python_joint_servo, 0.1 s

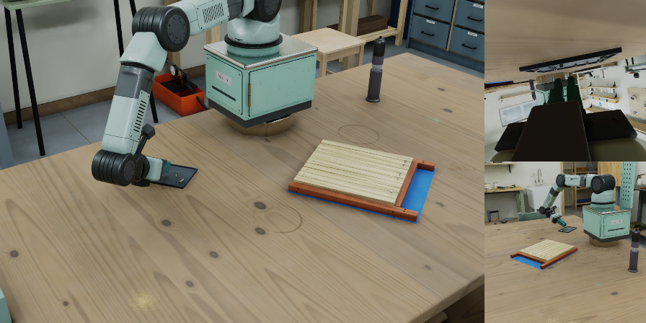R joints 72 83 10 61 -17 99 0, 127 -403 44, -48 74 -47, -84 -54 0, 11. Camera 1258 -960 778, -71 50 -50, 58 82 0
arm.servo_j([1.250, 1.451, 0.172, 1.071, -0.290, 1.724, -0.001])
arm.gripper.move(0.011)

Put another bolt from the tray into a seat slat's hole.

arm.servo_j([1.250, 1.459, 0.171, 1.063, -0.290, 1.724, -0.002])
